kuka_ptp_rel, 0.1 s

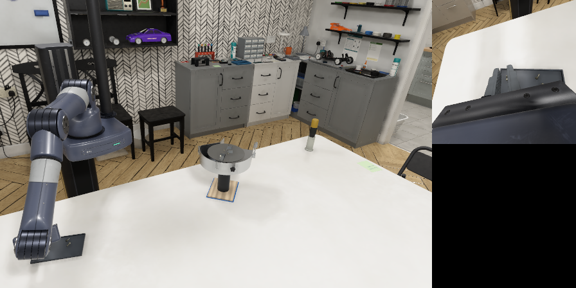R joints 32 91 33 -18 108 -20, 414 -295 59, -80 15 -58, 17 99 3, 15. Torso joints 585. Base. Camera 1276 -364 776, -64 61 -46, 67 74 5

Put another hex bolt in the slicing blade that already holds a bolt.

PTP_REL {A1 0.05, A2 1.93, A3 -2.15, A4 -0.19, A5 0.47, A6 0.30}
